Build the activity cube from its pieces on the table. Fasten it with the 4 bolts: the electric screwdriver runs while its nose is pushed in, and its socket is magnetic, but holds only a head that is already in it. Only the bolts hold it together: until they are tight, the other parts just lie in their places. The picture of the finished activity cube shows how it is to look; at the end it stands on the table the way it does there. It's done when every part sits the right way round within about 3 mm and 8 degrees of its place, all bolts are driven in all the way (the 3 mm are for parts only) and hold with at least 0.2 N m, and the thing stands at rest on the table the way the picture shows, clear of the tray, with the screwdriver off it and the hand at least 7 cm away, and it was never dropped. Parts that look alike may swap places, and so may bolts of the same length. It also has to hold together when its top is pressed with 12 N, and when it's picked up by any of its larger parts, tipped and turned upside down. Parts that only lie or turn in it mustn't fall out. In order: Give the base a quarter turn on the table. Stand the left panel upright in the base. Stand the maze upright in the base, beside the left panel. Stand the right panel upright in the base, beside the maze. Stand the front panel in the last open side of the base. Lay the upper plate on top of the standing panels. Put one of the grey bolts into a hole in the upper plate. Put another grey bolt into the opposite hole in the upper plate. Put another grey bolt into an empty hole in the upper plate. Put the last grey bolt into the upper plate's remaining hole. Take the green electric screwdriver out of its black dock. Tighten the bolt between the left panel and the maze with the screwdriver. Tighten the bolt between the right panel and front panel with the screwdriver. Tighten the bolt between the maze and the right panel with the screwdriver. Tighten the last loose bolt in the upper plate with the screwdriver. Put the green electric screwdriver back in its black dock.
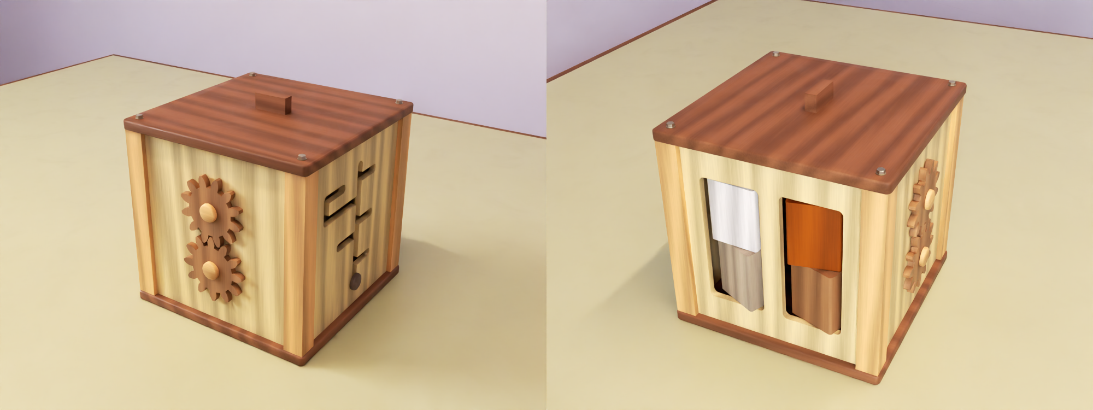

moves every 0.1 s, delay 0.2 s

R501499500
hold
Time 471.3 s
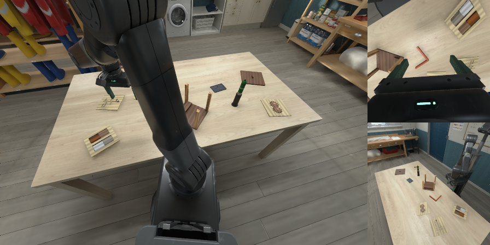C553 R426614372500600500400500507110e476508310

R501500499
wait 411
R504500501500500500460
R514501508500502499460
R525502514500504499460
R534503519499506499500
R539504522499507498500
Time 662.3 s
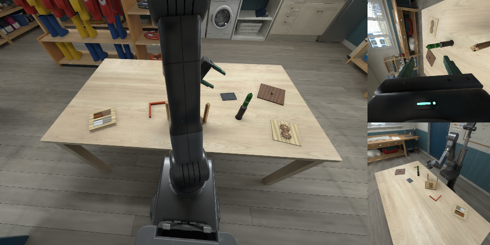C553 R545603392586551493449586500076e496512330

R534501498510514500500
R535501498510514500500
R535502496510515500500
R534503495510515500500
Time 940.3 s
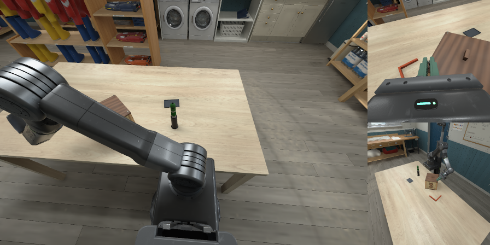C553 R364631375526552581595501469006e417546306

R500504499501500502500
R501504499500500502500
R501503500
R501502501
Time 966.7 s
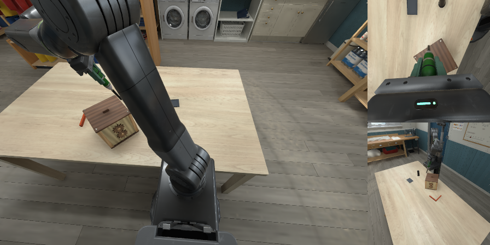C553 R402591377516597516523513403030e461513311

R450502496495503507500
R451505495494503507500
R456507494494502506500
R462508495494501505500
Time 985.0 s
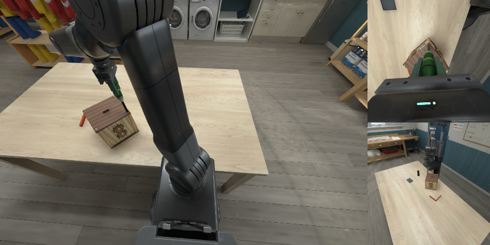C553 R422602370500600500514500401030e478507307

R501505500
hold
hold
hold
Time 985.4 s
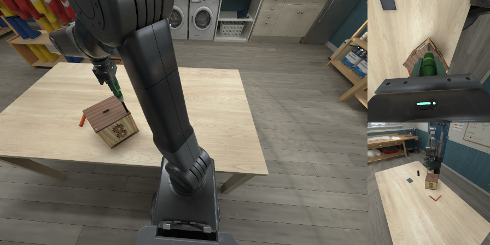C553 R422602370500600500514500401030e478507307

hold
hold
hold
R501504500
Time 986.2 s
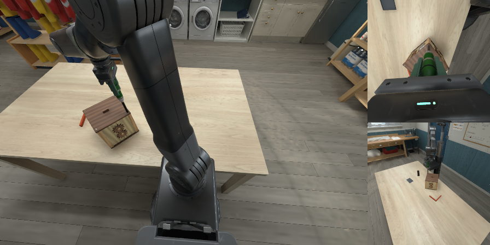C553 R422602370500600500514500401030e478507307

hold
hold
hold
hold
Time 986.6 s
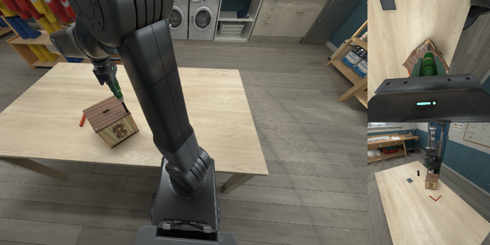C553 R422603370500600500514500401030e478507307

hold
R501504500
hold
hold
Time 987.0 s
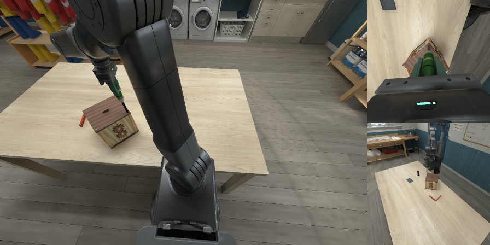C553 R422603370500600500514500401030e478507307

R501504500
hold
hold
hold
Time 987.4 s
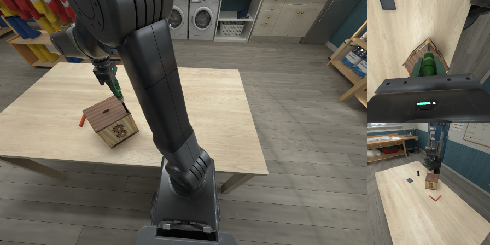C553 R422603370500600500514500401030e478507307

R501504500
hold
hold
R501504500
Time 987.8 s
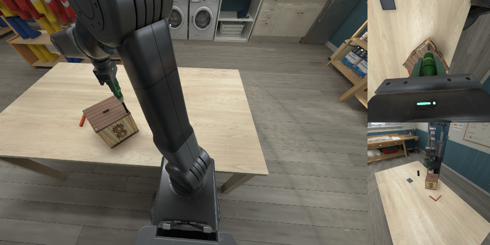C553 R422603370500600500514500401030e478507307

hold
hold
hold
R501505500
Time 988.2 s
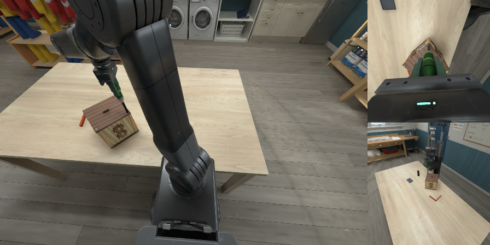C553 R422603370500600500514500401030e478507307

hold
hold
R501504500
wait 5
R501502500
R501498500
R500494499
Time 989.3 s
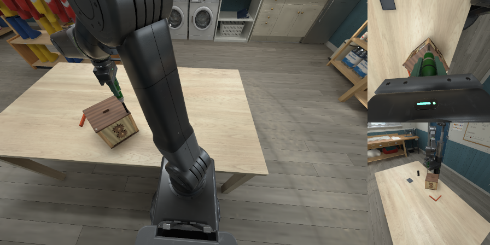C553 R422603370500600500514500401030e478507307

R499491498
R496485495500500501500
R492483490
R484486484
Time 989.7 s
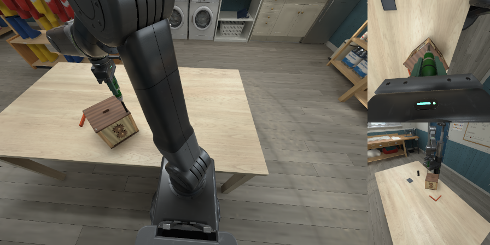C553 R421599369500600500514500401030e479507305

R477491477
R472495472
R469497469
R467499469
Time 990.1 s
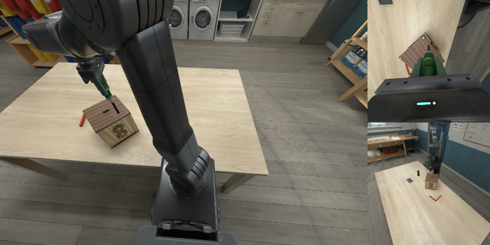C553 R411595360500600500514500401030e478507302

R468500469
R471500472
R476501477
R484503484
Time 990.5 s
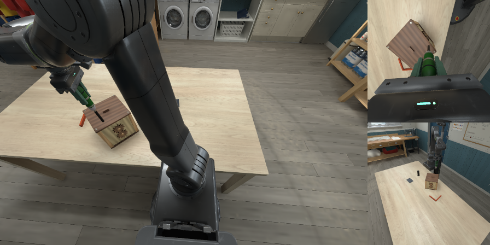C553 R396595346500600500514500401030e472508300

R491506491
R496506496
R499505499
R501502500
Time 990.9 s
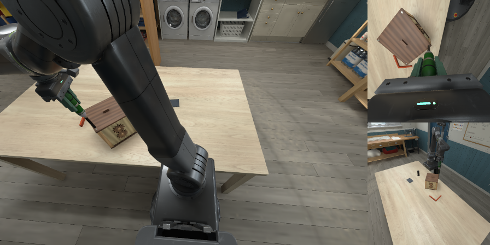C553 R391598341500600500514500401030e468509300

hold
hold
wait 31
R501501500
R501503501
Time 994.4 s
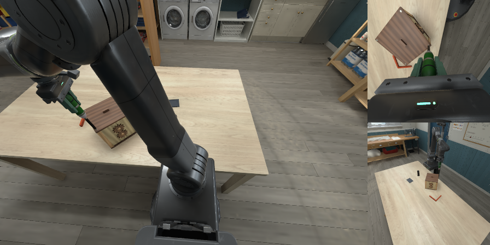C553 R391599341500600500514500401030e468509300

R502503501
R502502500
R501502500
R501503500
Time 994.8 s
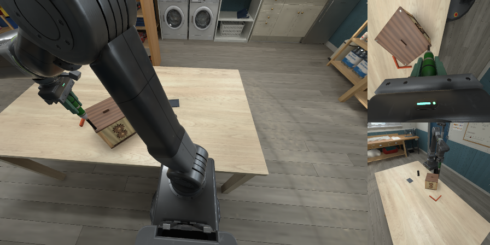C553 R391600342500600500514500401030e467509300

R501504500
R501504500
hold
R501504500
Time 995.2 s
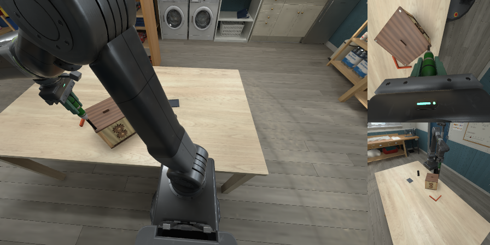C553 R391601342499600500514500401030e467509300

hold
R501504500
hold
R501503500
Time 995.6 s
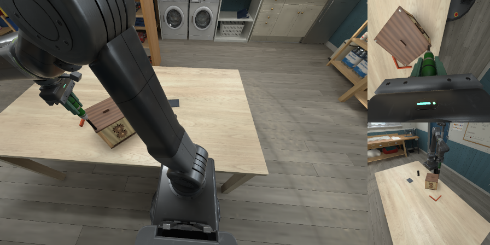C553 R391601342499600500514500401030e467509300

R501504500
hold
R501504500
R501504500
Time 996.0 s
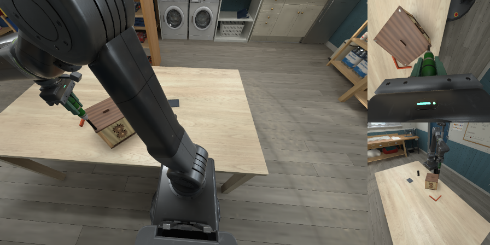C553 R391602342500600500514500401030e467509300

hold
R501504500
R501505500
hold
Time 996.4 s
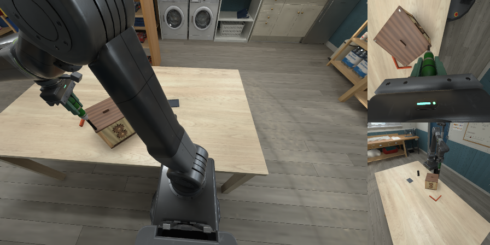C553 R391602342500600500514500401030e466509300

hold
R502505500
hold
R501505500
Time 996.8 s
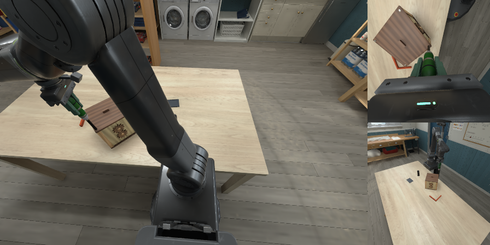C553 R391602342499600500514500401030e466509300

hold
R501506500
hold
R501505500
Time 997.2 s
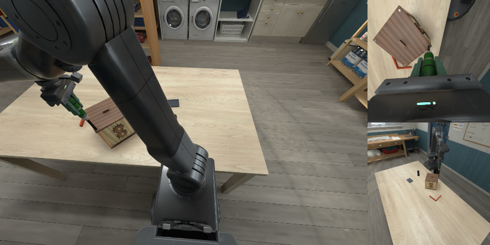C553 R391602342500600500514500401030e466510301

hold
hold
hold
R501505500
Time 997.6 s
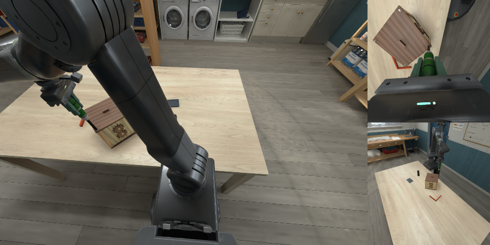C553 R391602342499600500514500401030e466510301

hold
hold
R502505500
hold
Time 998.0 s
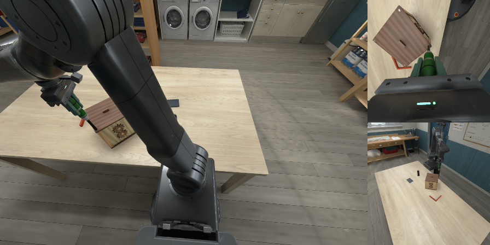C553 R391603342500600500514500401030e466510301

R501505500
R501506500
hold
hold
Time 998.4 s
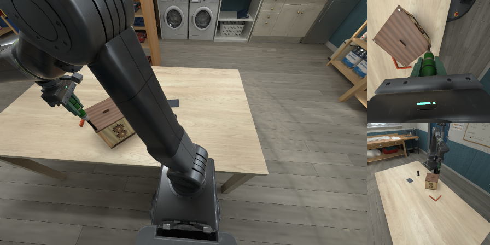C553 R391603342499600500514500401030e466510301

R501505500
hold
hold
hold
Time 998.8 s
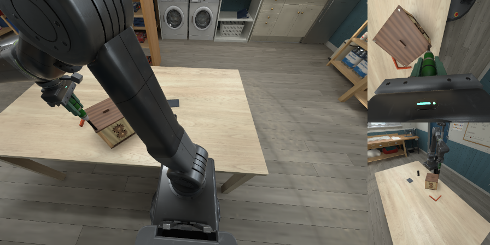C553 R391603342500600500514500401030e466510301

hold
R502505500
hold
hold
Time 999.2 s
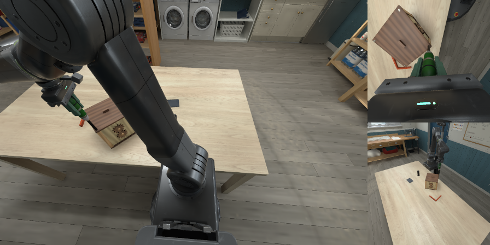C553 R391603342499600500514500401030e466510301

hold
hold
hold
R501505500
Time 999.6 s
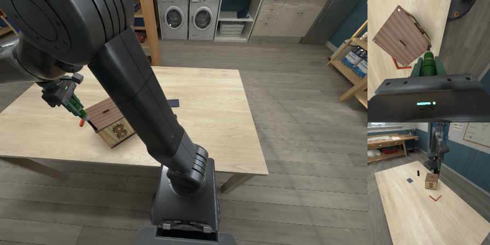C553 R391603342499600500514500401030e466510301

hold
hold
hold
hold
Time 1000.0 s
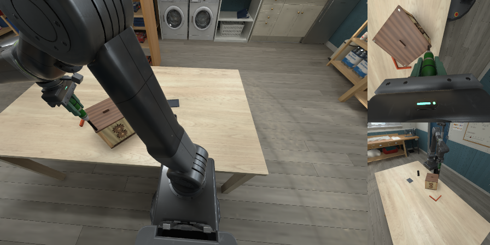C553 R391603342499600500514500401030e466510301

hold
hold
R501506500
hold
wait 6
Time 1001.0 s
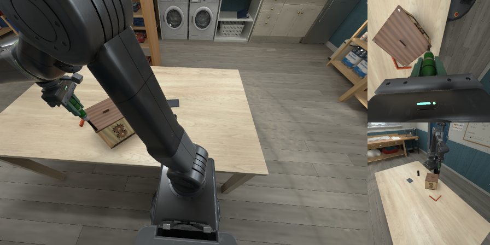C553 R390603342500600500514500401030e466510301

R502503500
R502501500
R501496500
R501492501
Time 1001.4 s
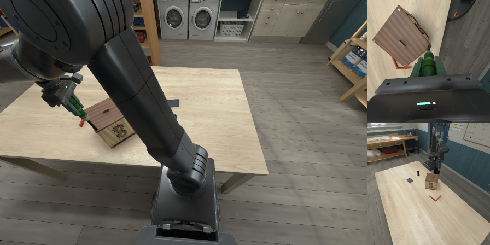C553 R391603342499600500514500401030e466510300

R502489504
R502483509
R502485517
R502491527
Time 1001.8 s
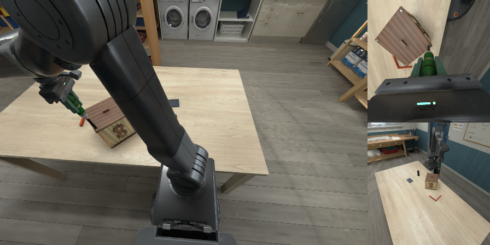C553 R391598344499600500514500401030e468509301

R503495537
R503497542
R504498544
R503498545
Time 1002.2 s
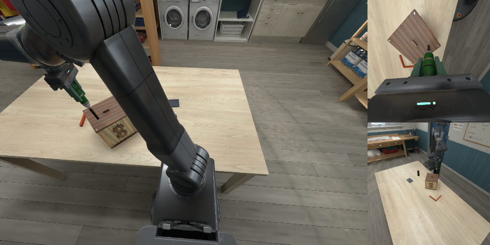C553 R392596359500600500514500401030e464511307

R503499545
R503499545
R503499544
R504499543
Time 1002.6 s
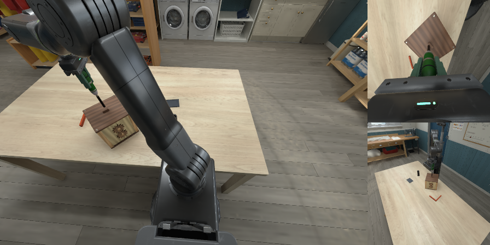C553 R393596379500600500514500401030e458516317

R504500539
R503501534
R502503524
R501505513
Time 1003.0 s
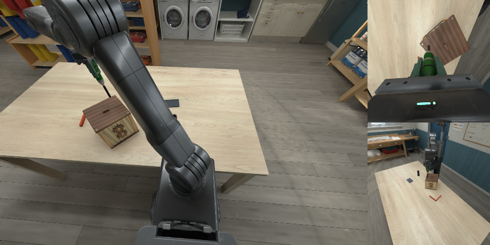C553 R394596397500600500514500401030e454522327

R501504505
R501504501
R501502500
hold
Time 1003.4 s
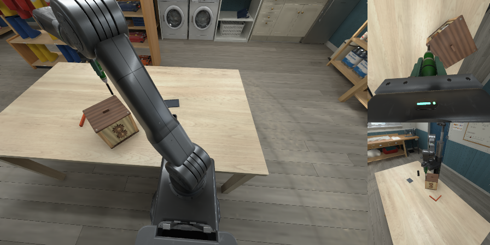C553 R394599401499600500514500401030e452524330

hold
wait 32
R502499499
R502501498
R501504498
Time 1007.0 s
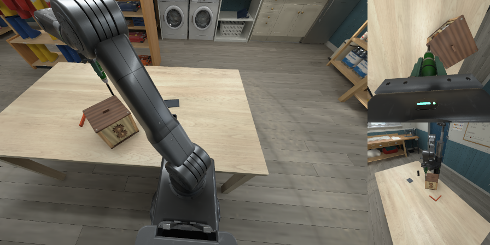C553 R394599401500600500514500401030e452525330

R501505498
R501506499
hold
hold
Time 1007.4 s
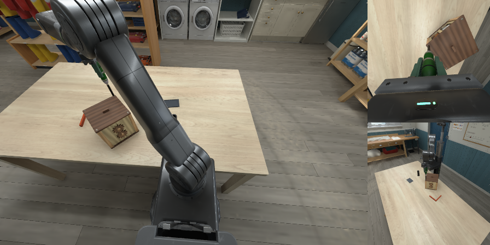C553 R394601401499600500514500401030e452524331

R501504499
R501504499
hold
R501504499
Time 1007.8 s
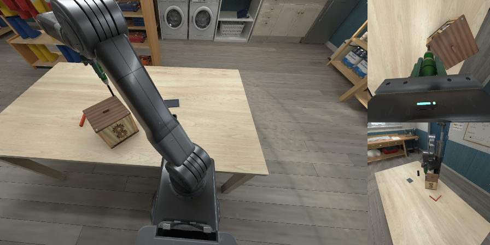C553 R394601401499600500514500401030e452525331

hold
hold
R501504499
hold
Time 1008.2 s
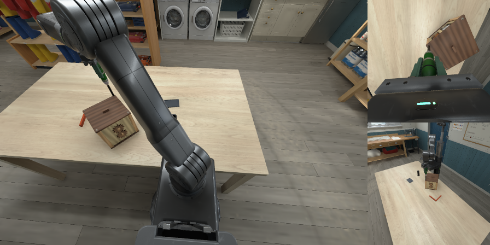C553 R394602401499600500514500401030e452525331

hold
R501504499
hold
R501504499
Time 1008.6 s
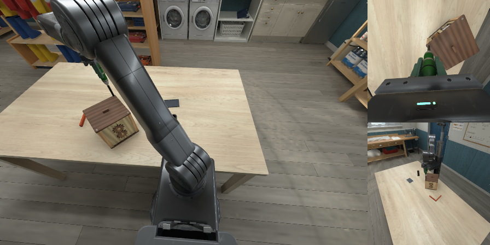C553 R394602401499600500514500401030e452525331

hold
R501504499
hold
R501505499
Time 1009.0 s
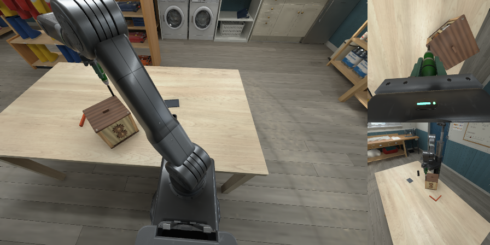C553 R394602401499600500514500401030e452525331

hold
hold
hold
hold
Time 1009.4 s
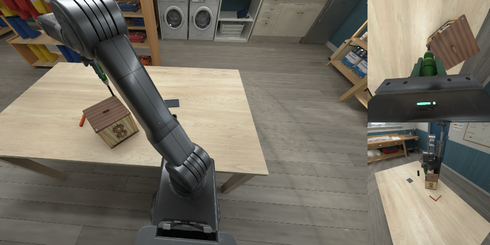C553 R394602401499600500514500401030e452525331

hold
hold
hold
hold
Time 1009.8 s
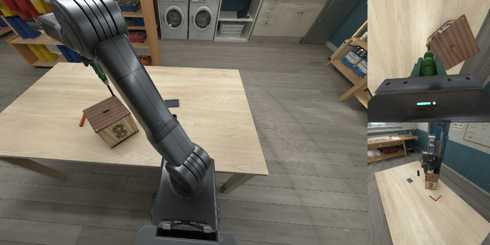C553 R394602401499600500514500401030e452525331

R501504499
hold
hold
R501504499
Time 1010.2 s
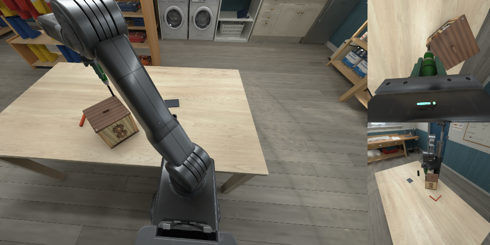C553 R394602401499600500514500401030e452525331

hold
R501504499
hold
R501504499
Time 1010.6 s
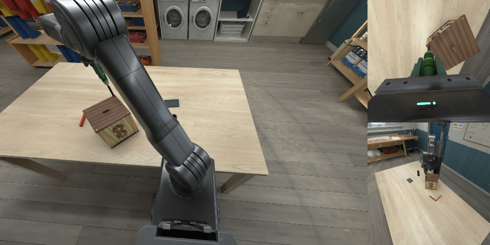C553 R394602401499600500514500401030e452525331

hold
hold
hold
R501504499
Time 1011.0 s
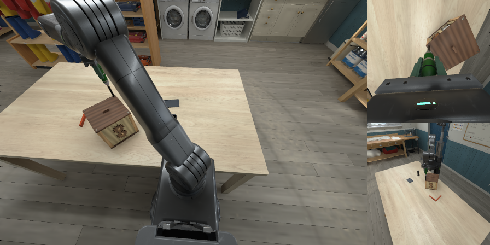C553 R394603401499600500514500401030e452525331

hold
hold
hold
hold
